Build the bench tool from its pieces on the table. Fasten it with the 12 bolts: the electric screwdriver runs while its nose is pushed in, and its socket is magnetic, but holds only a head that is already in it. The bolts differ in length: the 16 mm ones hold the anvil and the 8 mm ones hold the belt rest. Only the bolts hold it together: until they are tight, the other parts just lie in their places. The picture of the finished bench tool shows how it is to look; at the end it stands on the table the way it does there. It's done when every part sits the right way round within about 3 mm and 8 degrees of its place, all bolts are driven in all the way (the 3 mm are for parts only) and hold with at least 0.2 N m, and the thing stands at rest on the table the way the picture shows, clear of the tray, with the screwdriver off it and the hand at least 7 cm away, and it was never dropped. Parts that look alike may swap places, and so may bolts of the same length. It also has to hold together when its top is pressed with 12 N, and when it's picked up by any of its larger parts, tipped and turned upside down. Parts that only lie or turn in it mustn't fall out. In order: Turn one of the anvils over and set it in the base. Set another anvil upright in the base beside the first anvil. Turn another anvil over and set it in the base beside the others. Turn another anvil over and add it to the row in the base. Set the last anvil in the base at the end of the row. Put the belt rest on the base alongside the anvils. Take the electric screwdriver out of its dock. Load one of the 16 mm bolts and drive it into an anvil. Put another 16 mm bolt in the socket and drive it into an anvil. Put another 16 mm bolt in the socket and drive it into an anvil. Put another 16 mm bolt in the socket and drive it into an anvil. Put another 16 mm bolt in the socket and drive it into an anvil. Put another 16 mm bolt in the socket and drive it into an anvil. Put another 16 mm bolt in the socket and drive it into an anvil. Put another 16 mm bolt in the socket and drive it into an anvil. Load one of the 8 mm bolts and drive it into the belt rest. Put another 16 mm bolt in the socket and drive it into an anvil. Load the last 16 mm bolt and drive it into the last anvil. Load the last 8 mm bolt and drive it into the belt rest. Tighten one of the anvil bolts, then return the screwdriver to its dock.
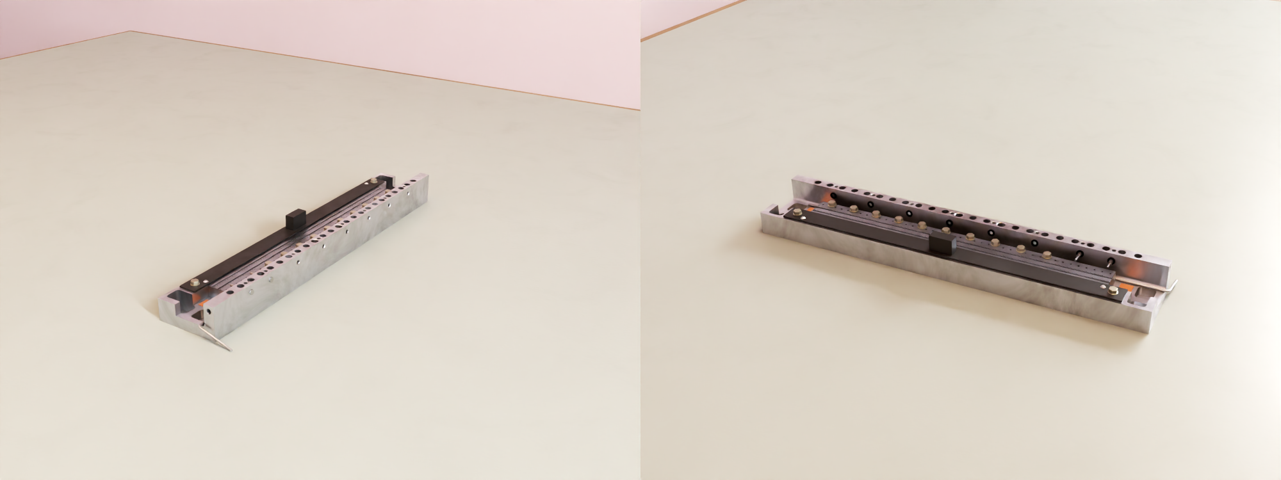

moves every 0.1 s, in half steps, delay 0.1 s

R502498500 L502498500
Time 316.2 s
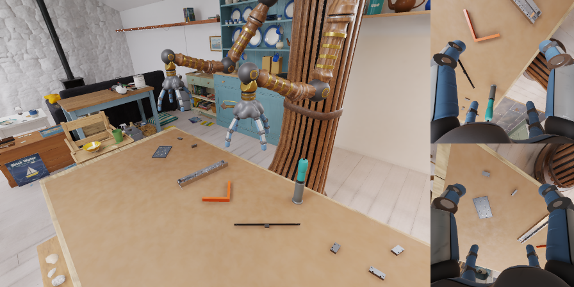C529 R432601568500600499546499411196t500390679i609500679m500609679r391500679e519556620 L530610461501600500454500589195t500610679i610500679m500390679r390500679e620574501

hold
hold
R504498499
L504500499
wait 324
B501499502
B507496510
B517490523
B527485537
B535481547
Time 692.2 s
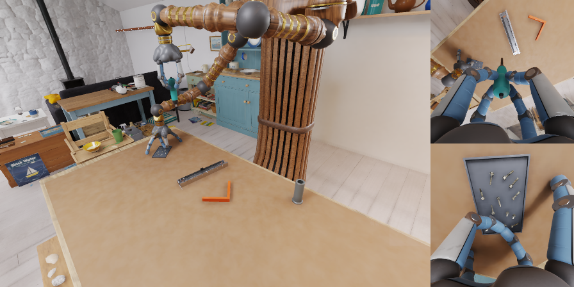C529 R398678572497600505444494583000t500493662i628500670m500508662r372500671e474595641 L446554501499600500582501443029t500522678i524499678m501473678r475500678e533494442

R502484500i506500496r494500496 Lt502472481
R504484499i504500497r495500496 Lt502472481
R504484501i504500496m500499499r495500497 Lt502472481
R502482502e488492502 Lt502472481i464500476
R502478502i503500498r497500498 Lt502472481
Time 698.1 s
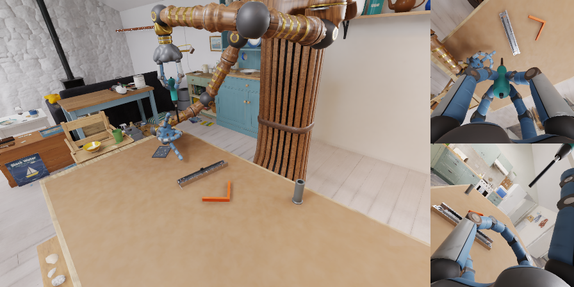C529 R436633514562484423422501437000t500493662i640500662m500508663r361500664e482610612 L446554501499600500582500443029t500522678i524499678m500473678r475500678e533495443

R539488455e514508487 Lt503472481
R530492467 Lt503472481
R519494482 Lt503472482
R510496492 Lt503472482
Lt503472482
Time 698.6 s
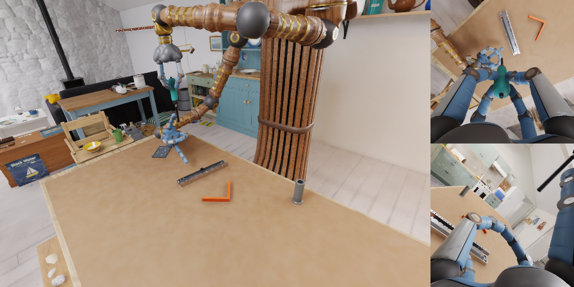C529 R444630503562482424422500437000t500493662i640500662m500508663r361500664e487614609 L446554501499600500582501443029t500522678i524499678m500473678r475500678e532495443

Lt503472481
Lt503472481
Lt503472481
Lt503472482r540492472
Lt503472482
Lt503472481m495549458
Lt503472481
Lt503472481
Lt503472482
Lt503472482
Lt503472482i465501478
Lt503472482
Lt503472482
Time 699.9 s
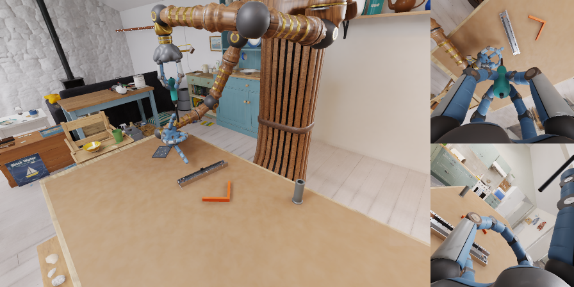C529 R445630503562482423422500437000t500493662i640500662m500508663r361500664e488614608 L446554501499600500582501443029t500522678i524500678m500473677r475500678e533495443

Lt503472481
Lt503471481
L504500501t503471482
L504514499t503472482i465500478
L504530499500502500500t503471481
L504542499t503471481
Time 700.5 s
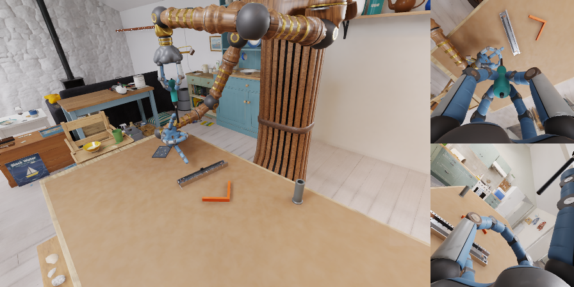C529 R445630503562482423422500437000t500493662i640500662m500508663r361500664e488614608 L446556501499600500582501443029t500522678i524500678m500473677r475500678e532496442

L504548499500502500500t503471481e496526499
L504548499500504500500t503471481
L504542499t503471481
L506534499t503471481
L506524499t503471481
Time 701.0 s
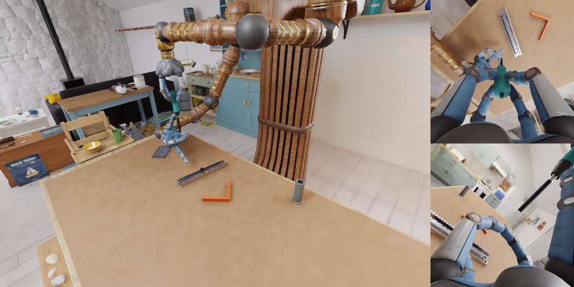C529 R445631503562482423422500437000t500493662i640500662m500508663r361500664e488613608 L446569501500600500580500440029t500522678i524500678m500473677r475500678e532503442

L504516501500502502500t503471481
L504510501t503471481
Lt503471481
L504498499t503471481
Lt503471481
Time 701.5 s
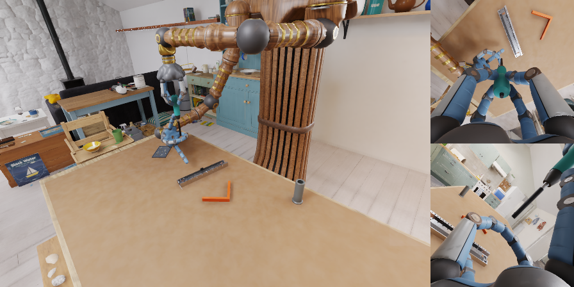C529 R445630503562482423422500437000t500493662i640500662m500508663r361500664e488613608 L446574501499600500580501440029t500522678i524500678m500473677r475500678e532506441

Lt503471481
Lt503471481
Lt503471481
Lt503471481
Lt503471481
Lt503471481
Lt503471481
Lt503471481
Lt503471481
Lt503471481
Lt503471481
Lt503471481
Lt503471481
Lt503471481
Lt503471481
Lt503471481
Lt503471480
Lt503471480
Lt503471480
Lt503471481
Lt503471481
Lt503471481
Lt503471481
Lt503471481
Lt503471481
Lt503471481
Lt503471481
Lt503471480
Lt503471480
Lt503471480
R505492497 Lt503471481
R505488493500500502500 Lt503471480
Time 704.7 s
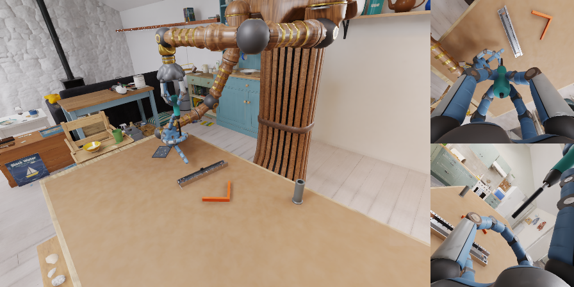C529 R445630503562482423422500437000t500493662i640500662m500508663r361500664e488613608 L446574501499600500580501440029t500522678i524500678m500473677r475500678e532506441

R504486491 Lt503471480
R505484493502500502500 Lt503471480
R505486495 Lt503471480
R505488495 Lt503471480
R505490497 Lt503471480
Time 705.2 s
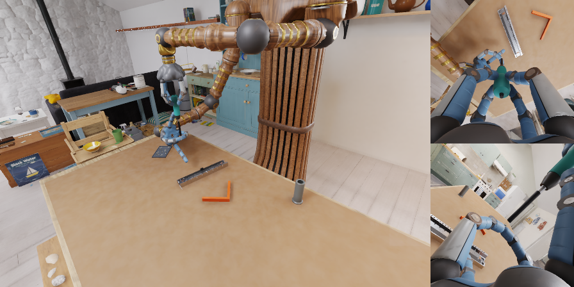C529 R445627501562484423422500437000t500493662i640500662m500508663r361500664e488613608 L446574501499600500580501440029t500522678i524500678m500473677r475500678e532506441

R504488499 Lt503471480
R502488502 Lt503471480
R504490501 Lt503471480
R504492501 Lt503471480
R504492501 Lt503471480
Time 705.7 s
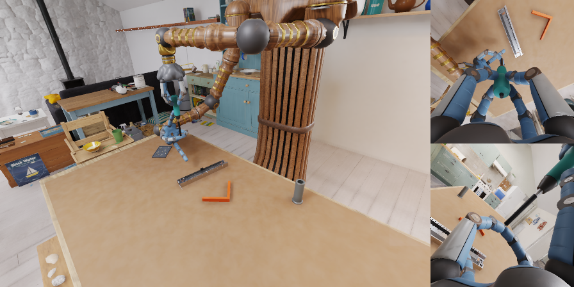C529 R445625501562484423422500437000t500493662i640500662m500508663r361500664e489613608 L446574501499600500580501440029t500522678i524500678m500473677r475500678e532506441

R502492502 Lt503471480
R502494502 Lt503471480
Lt503471480
Lt503471480
Lt503471480
Lt503471480
Lt503471480
Lt503471480
R504500499 Lt503471480
R504504499 Lt503471480
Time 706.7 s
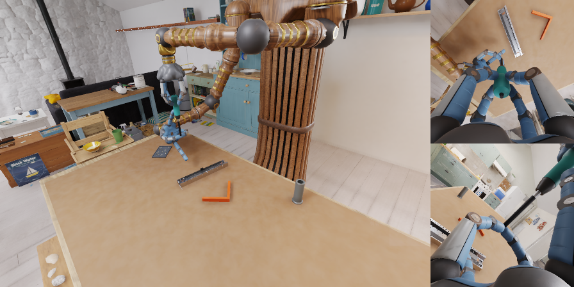C529 R445624501562484423422500437000t500493662i640500662m500508663r361500664e489613609 L446574501499600500580501440029t500522678i524500678m500473677r475500678e532506441

R504508501 Lt503471480
R504508501 Lt503471480
Lt503471480
Lt504471480
Lt504471480
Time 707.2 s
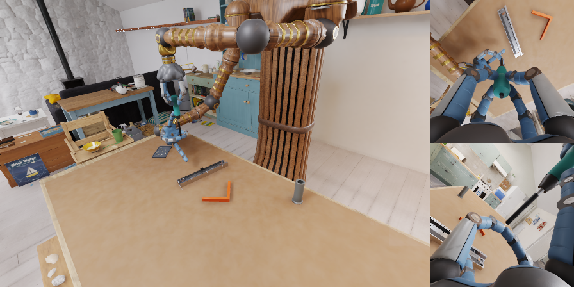C529 R445626501562484423422500437000t500493662i640500662m500509663r361500664e489613608 L446574501499600500580501440029t500522678i524500678m500473677r475500678e532506441

Lt504471480
Lt504471480
Lt504471480
Lt504471480
Lt504471480
Lt504471481r539491473
Lt504471481
Lt504471480
Lt504471480
Lt504471480
Lt504471481
Lt504471481
Lt504471480
Lt504471480
Lt504471480
Lt504471481
Lt504471481
Lt504471481
Lt504471480
Lt504471480
Lt504471481
Lt504471481
Lt504471481
Lt504471481
Lt504471481
Lt504471481i465500479
Lt504471480
Lt504471480
Lt504471480i465500478
Lt504471480
Lt504471480
Lt504471480
Lt504471480
Lt504471480m496549459
Lt504471480
Lt504471480
Lt504471480
Lt504471480
Lt504471480
Lt504471480
Lt504471480
Rr497500498 Lt504471480
Rt500501500m500499500r499500499 Lt504471480
Rt500499500m500501500r501500500 Lt504471480
Rt500498500m500502500r501500501 Lt504471480
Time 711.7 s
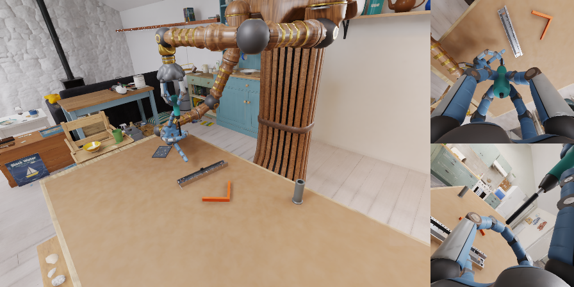C529 R445626501562484423422500437000t500493663i640500662m500509663r360500663e489613608 L446574501499600500580501440029t500522678i524499678m500473677r475500678e532506441

Rt500497500m500503500 Lt504471480
Rt500497500 Lt504471480
Ri502500498r498500499 Lt504471480
Ri504500497r496500497 Lt504471480
R502498502t500499500i505500496r495500496 Lt504471480
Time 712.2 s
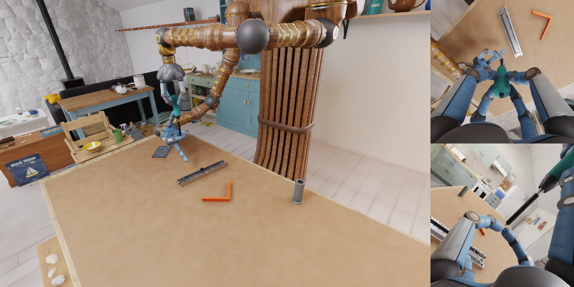C529 R445626501562484423422500437003t500489663i640500662m500511663r360500663e489613608 L446574501499600500580501440029t500522678i524499678m500473677r475500678e532506441

R499500504r496500496 Lt504471480
R496502509r497500497 Lt504471480
R493502514i501500499r497500497e483496508 Lt504471480
R489502517 Lt504471480e495496507
R483502526500500502500 Lt504471480
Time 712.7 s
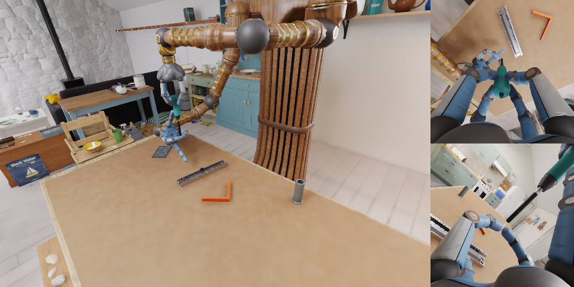C529 R444627503562484423422500437004t500488663i645500658m500511663r358500661e487613609 L446574501499600500580501440029t500522678i524499678m500473677r475500678e532506441

R475502536r495500496 L504498499t504471480
R463506549508500500500 L510510492t504471480
R453508557520500500500r497500497 L514524481500498500500t504471480
R454512553541500500500e458468542 L518540470t504471480e513520483
R460516541557500498500 L521552463500498498500t504471480
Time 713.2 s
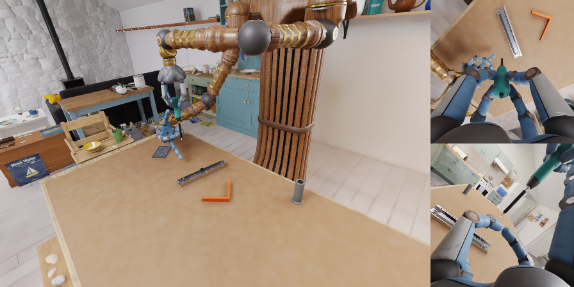C529 R434629514562489422422504438004t500488663i646500658m500511663r354500657e482610613 L447577499499600500580501440029t500522678i524499678m500473677r475500678e534508439

R465518536563502499500 L526564458t504471480
R466520532566506500500 L527572453500498500500t504471480e525538472
R466518532566512500500 L528572449500496500500t504471480
R468518531564516501500 L527566451t504471480
R468518533562518503500e465462538 L524562458500498500500t504471480
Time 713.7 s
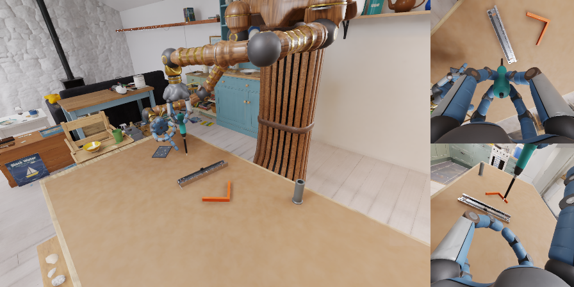C529 R423636524559533426420539454004t500488663i646500658m500511663r354500657e473601626 L453596487501600500582499442029t500522678i524499678m500473677r475500678e541516431

R470518533562522505500 L519558465t504471480
R470518531560526506500 L515552476t504471480e509524494
R469520529559528506500 L513542483498500500500t504471480
R470522531557532510500 L510534490t504471480
R471522529554534513500 L507530496t504471480
